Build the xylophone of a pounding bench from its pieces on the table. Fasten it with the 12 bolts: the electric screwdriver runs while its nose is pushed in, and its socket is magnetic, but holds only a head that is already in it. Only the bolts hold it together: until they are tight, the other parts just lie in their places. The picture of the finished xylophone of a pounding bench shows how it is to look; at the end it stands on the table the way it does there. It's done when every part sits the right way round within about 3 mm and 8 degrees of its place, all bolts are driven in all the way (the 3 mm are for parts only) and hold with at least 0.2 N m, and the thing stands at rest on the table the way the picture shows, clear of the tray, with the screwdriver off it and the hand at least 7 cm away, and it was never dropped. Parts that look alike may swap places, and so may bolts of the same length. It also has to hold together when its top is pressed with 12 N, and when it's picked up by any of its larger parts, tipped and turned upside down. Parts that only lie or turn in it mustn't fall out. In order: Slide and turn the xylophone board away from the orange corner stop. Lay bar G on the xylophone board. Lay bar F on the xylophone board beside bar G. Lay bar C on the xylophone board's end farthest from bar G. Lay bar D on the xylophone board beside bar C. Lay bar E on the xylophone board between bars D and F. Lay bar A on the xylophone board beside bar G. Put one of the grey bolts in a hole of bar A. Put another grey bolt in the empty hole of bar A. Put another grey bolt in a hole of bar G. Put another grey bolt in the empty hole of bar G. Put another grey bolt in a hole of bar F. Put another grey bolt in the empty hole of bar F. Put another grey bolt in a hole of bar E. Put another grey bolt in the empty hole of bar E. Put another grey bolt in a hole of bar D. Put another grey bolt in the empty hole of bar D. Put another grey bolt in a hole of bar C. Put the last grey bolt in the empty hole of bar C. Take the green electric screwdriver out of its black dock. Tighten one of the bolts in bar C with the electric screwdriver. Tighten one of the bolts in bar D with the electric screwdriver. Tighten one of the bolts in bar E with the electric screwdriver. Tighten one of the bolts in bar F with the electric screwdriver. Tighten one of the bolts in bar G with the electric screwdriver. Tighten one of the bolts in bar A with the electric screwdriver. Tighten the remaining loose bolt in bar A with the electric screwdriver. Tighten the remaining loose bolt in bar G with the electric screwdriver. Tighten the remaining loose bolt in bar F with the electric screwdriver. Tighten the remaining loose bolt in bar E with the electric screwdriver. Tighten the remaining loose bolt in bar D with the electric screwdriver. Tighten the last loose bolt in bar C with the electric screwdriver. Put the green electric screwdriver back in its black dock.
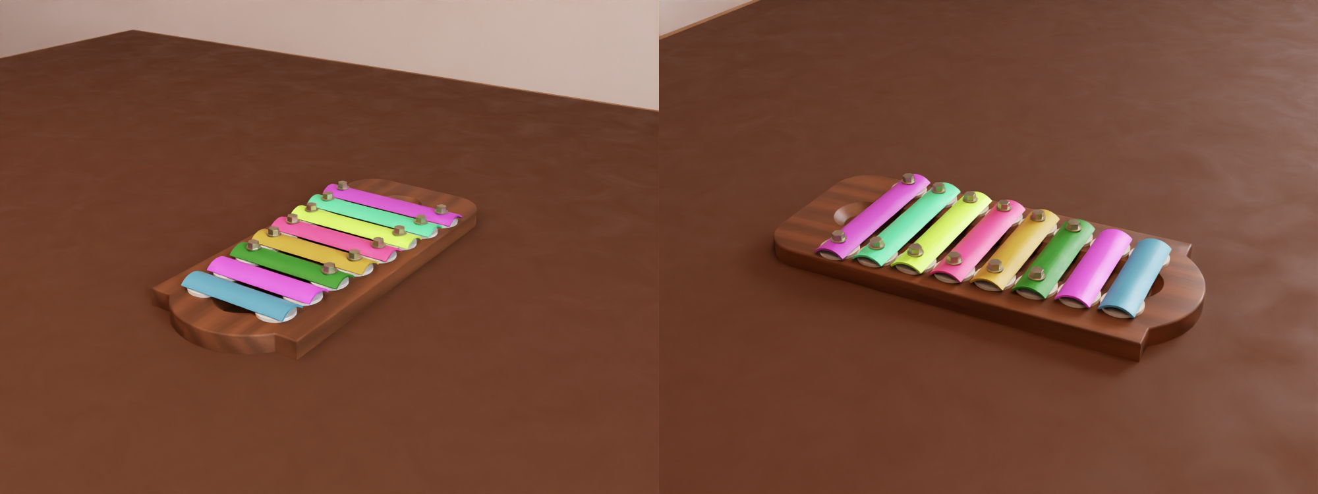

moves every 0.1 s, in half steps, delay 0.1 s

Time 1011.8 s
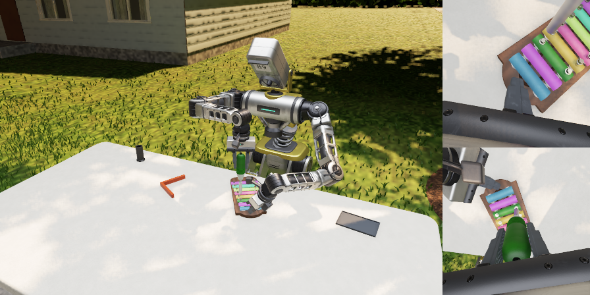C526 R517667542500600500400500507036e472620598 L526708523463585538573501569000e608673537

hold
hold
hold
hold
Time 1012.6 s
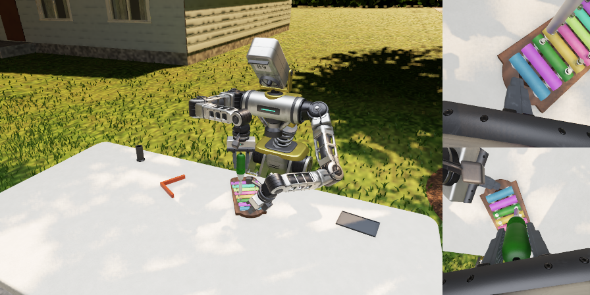C526 R517667542500600500400500507036e472620598 L526708523463585538573501569000e608673537

hold
hold
R503498501
R507500503500502500500
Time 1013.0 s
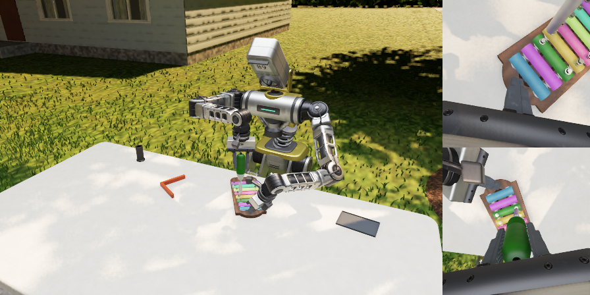C526 R517667542500600500400500507036e473620598 L526708523463585538573501569000e608673537

R519502504500508500500
R538506504500514500500
R557508503502520499500
R563508502502522499500
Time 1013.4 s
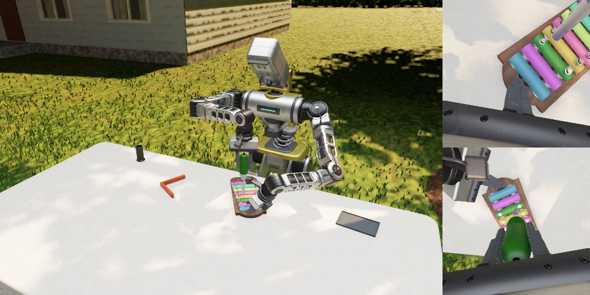C526 R523668543500600500401500515036e476621596 L526708523463585538573501569000e608673537

R558508501500520500500
R539504501500512500500
R520500501500506500500
hold
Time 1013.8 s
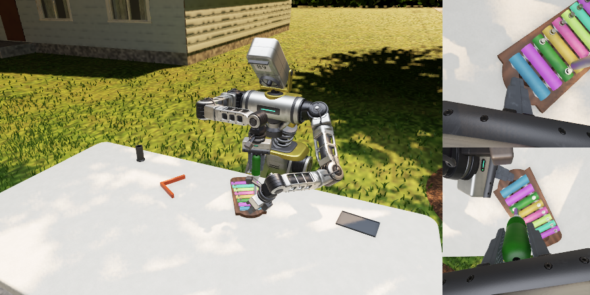C526 R534669544500600500404500527036e482621592 L526708523463585538573501569000e608673537

hold
hold
hold
hold
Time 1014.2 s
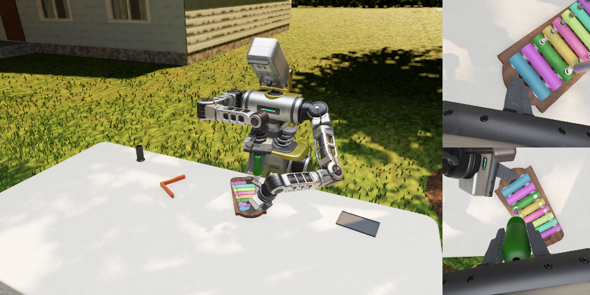C526 R535669544500600500404500527036e482621592 L526708523463585538573501569000e608673537

hold
hold
hold
hold
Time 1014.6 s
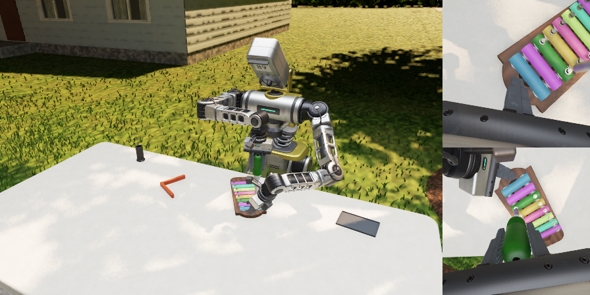C526 R534669544500600500404500527036e482621592 L526708523463585538573501569000e608673537

hold
hold
hold
hold
hold
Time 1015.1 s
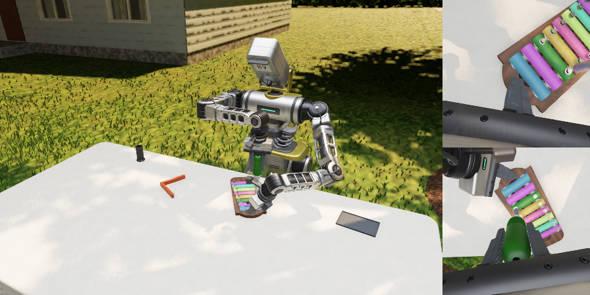C526 R534669544500600500404500527036e482621592 L526708523463585538573501569000e608673537

hold
hold
hold
hold
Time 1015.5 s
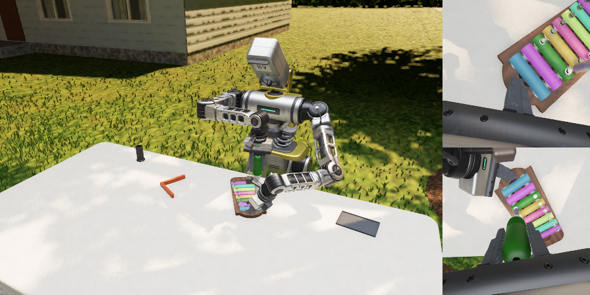C526 R534669544500600500404500527036e482621592 L526708523463585538573501569000e608673537

hold
hold
hold
hold
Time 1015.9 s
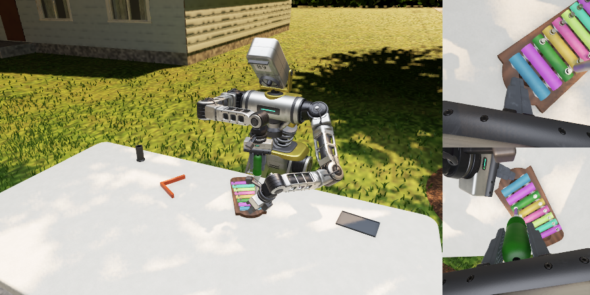C526 R534669544500600500404500527036e482621592 L526708523463585538573501569000e608673537

hold
hold
hold
hold
hold
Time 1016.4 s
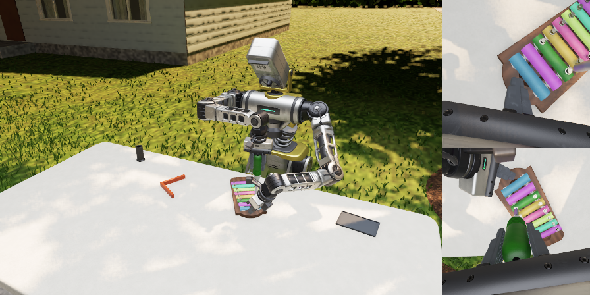C526 R534669544500600500404500527036e482621592 L526708523463585538573501569000e608673537

hold
hold
hold
hold
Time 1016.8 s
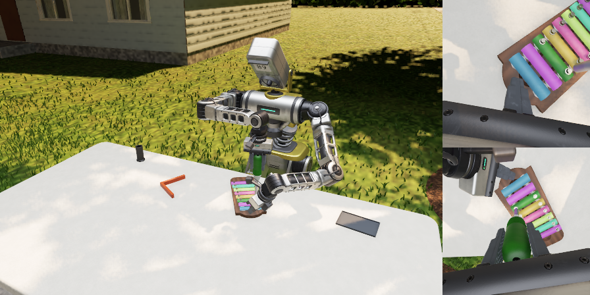C526 R534669544500600500404500527036e482621592 L526708523463585538573501569000e608673537

R502500499
R501508497
R501514497
R499512498
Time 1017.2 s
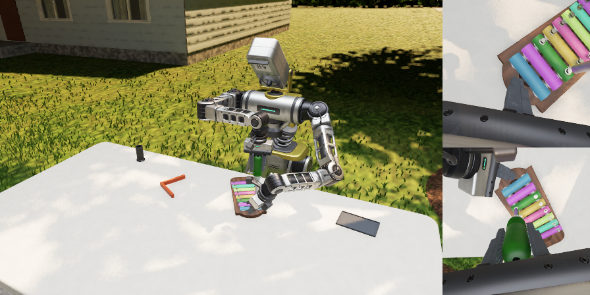C526 R535671544500600500404500527036e482622592 L526708523463585538573501569000e608673537

R500508500
R501506502
R501506502
R500504500
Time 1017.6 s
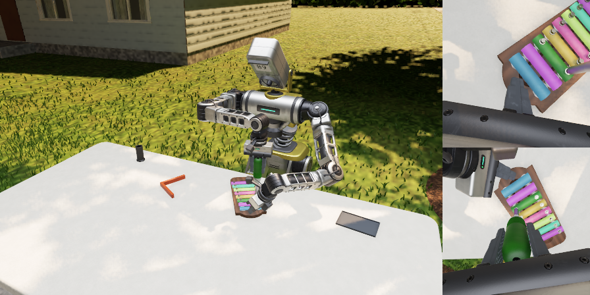C526 R535673544500600500404500527036e482623592 L526708523463585538573501569000e608673537

R499502498
R499502498
hold
R500500500
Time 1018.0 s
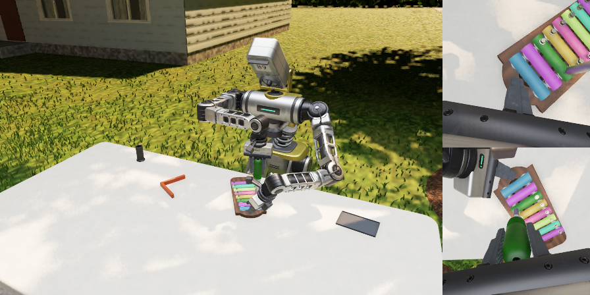C526 R535674544500600500404500527036e482623592 L526708523463585538573501569000e608673537

R500500500
R500500500
R501500502
hold
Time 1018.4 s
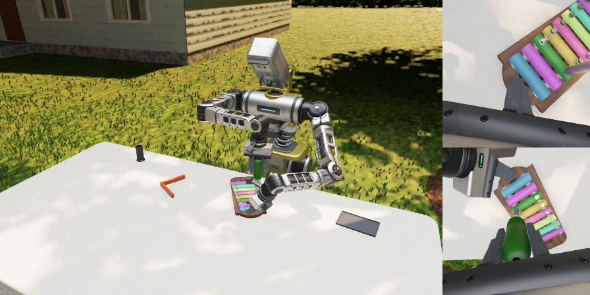C526 R535674544500600500404500527036e482623592 L526708523463585538573501569000e608673537

hold
hold
hold
hold
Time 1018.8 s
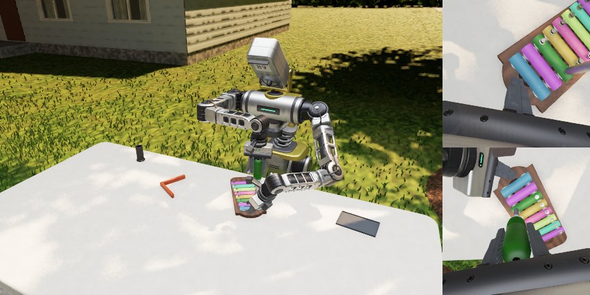C526 R535674544499600500404500527036e482623592 L526708523463585538573501569000e608673537

hold
hold
hold
hold
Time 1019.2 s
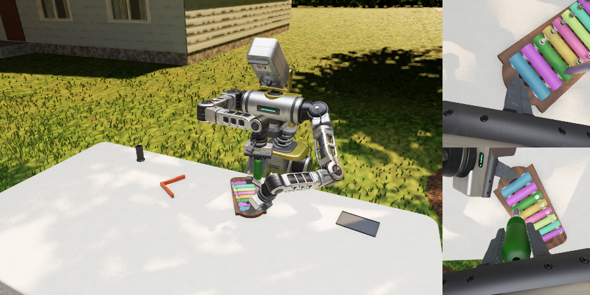C526 R535674544499600500404500527036e482623592 L526708523463585538573501569000e608673537

hold
hold
hold
hold
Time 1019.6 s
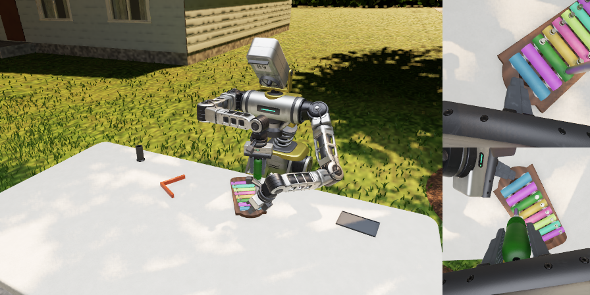C526 R535674544499600500404500527036e482623592 L526708523463585538573501569000e608673537

hold
hold
hold
hold
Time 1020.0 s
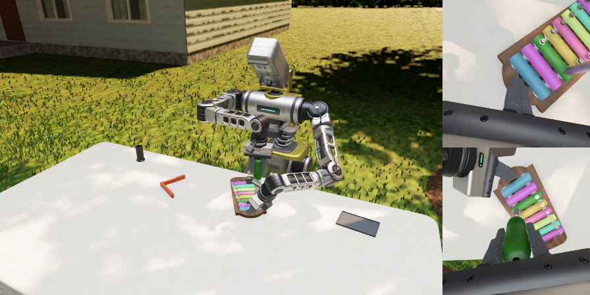C526 R535674544499600500404499527036e482623592 L526708523463585538573501569000e608673537

hold
hold
hold
hold
hold
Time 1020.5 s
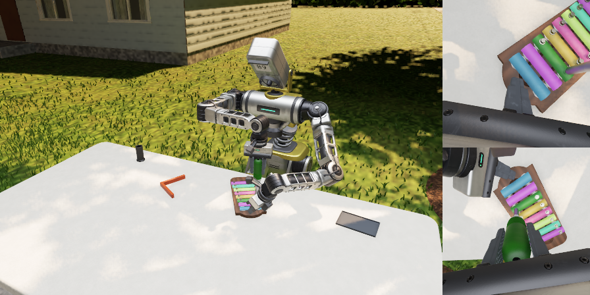C526 R535674544499600500404499527036e482623592 L526708523463585538573501569000e608673537

hold
hold
hold
hold
hold
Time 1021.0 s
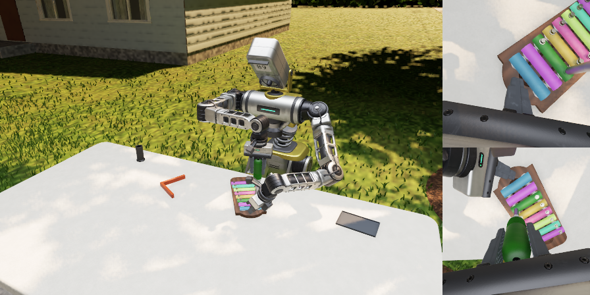C526 R535674544499600500404499527036e482623592 L526708523463585538573501569000e608673537

hold
hold
hold
hold
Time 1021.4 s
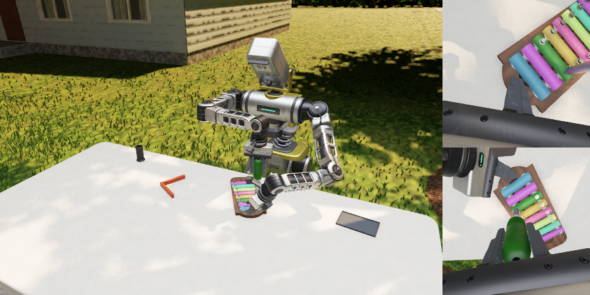C526 R535674544499600500404499527036e482623592 L526708523463585538573501569000e608673537

hold
hold
R502498499
R502500499
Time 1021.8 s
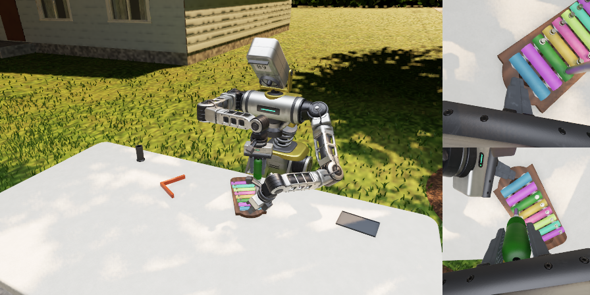C526 R535674544499600500404499527036e482623592 L526708523463585538573501569000e608673537

R500502500
R500504500
hold
R500506500
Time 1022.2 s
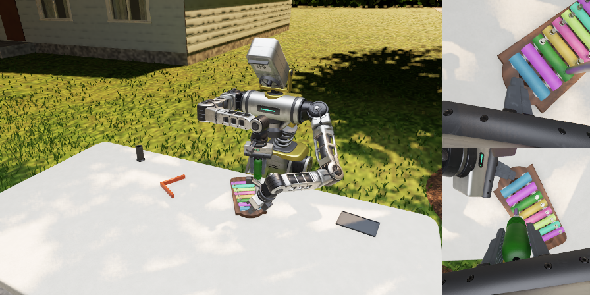C526 R535674544499600500404499527036e482623592 L526708523463585538573501569000e608673537

R500508500
R500510500
R498512501
R498512501
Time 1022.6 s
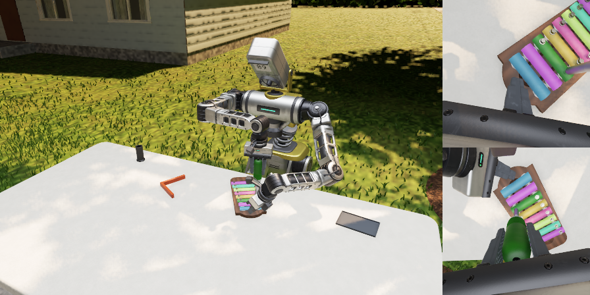C526 R535675544499600500404499527036e482623592 L526708523463585538573501569000e608673537

R500514500
R500514500502500499500
R500514500
R499516498
